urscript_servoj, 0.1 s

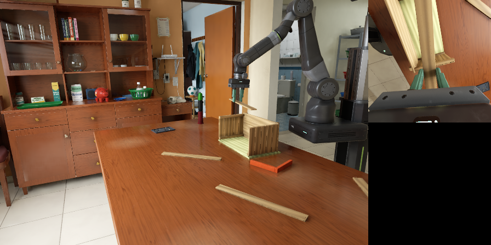R joints 6 28 97 -2 52 -100, 490 -119 1003, 7 -3 -100, 99 9 6, 31. Torso joints 483. Base. Camera 917 1234 1210, -8 -97 -23, -100 9 -3
servoj([0.1096, 0.4811, 1.6880, -0.0326, 0.9054, -1.7483])
rq_move(184)
set_torso([0.483])
set_base([0.000, 0.000, 0.0000])

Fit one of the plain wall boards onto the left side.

servoj([0.0478, 0.5035, 1.7591, -0.0293, 0.9101, -1.7845])
rq_move(209)
